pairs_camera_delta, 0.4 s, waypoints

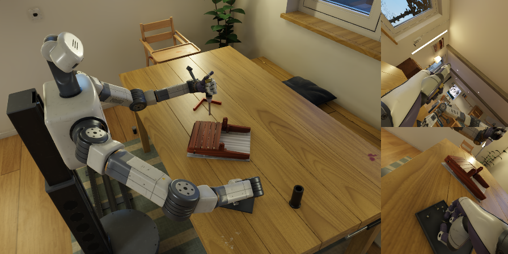R 182 313 1243, -3 79 62, -23 -61 76, 5, tips 17 33 106, 18 61 108, 6 44 72, -10 41 62, -21 39 57. L 74 -185 1371, -17 43 -89, -92 26 30, 0, tips 69 -93 80, 22 -49 86, 5 -43 81, -11 -41 78, -29 -44 74. Base. Camera 1037, -7 -77 -63

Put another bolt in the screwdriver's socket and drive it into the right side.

R: position x=+0 y=-6 z=-4 grip=+1 thumb thumb_x=+0 thumb_y=+0 thumb_z=+0 index index_x=+0 index_y=+0 index_z=+0 middle middle_x=+0 middle_y=-1 middle_z=+1 ring ring_x=+0 ring_y=+0 ring_z=+3 little little_x=+0 little_y=+0 little_z=+2 | L: position x=-1 y=+0 z=+0 rotation rx=+0.1 ry=+0.3 rz=+0.2 thumb thumb_x=-4 thumb_y=-2 thumb_z=+0 index index_x=+0 index_y=+1 index_z=-3 middle middle_x=+0 middle_y=+0 middle_z=-5 ring ring_x=+0 ring_y=-1 ring_z=-3 little little_x=+0 little_y=+0 little_z=-2 | base forward=+0 left=+0 turn_left=+0.0
